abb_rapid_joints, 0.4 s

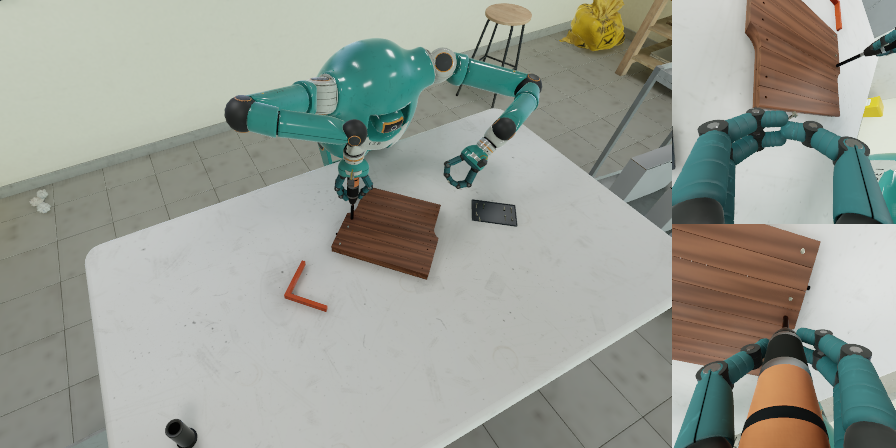R joints 136 96 -100 136 -75 79 5, 373 -257 144, 1 1 -100, -51 -86 -1, 25, tips 0 -22 145, 12 21 146, -12 20 146. L joints 73 73 -45 122 -74 52 -73, 436 68 104, 1 -74 -67, -63 -53 58, 0, tips 0 5 128, 12 -4 130, -12 -4 129. Torso joints 373. Base. Camera 1151 -687 1065, -58 27 -77, 44 90 -1
T_ROB_R: MoveAbsJ [135.5,96.1,-99.9,135.7,-75.0,79.2,4.5], vmax, fine, tool0;
T_ROB_R: g_MoveTo 25.2;
T_ROB_R: Set_thumb [0.0,-21.6,144.8];
T_ROB_R: Set_index [11.5,21.2,145.9];
T_ROB_R: Set_middle [-11.5,20.3,145.5];
T_ROB_L: MoveAbsJ [73.2,73.2,-45.0,121.9,-74.3,51.6,-73.3], vmax, fine, tool0;
T_ROB_L: g_MoveTo 0.0;
T_ROB_L: Set_thumb [0.0,5.4,128.2];
T_ROB_L: Set_index [11.5,-4.3,129.6];
T_ROB_L: Set_middle [-11.5,-4.4,129.4];
Set_torso [372.8];
Set_base [0.0,0.0,0.0];

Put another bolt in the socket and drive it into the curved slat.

T_ROB_R: MoveAbsJ [135.8,96.4,-99.2,135.6,-74.2,80.0,3.0], vmax, fine, tool0;
T_ROB_R: g_MoveTo 10.4;
T_ROB_R: Set_thumb [0.0,-3.7,137.9];
T_ROB_R: Set_index [11.5,6.7,141.4];
T_ROB_R: Set_middle [-11.5,8.3,141.6];
T_ROB_L: Set_thumb [0.0,4.0,127.2];
T_ROB_L: Set_index [11.5,-3.4,129.2];
T_ROB_L: Set_middle [-11.5,-3.2,128.6];
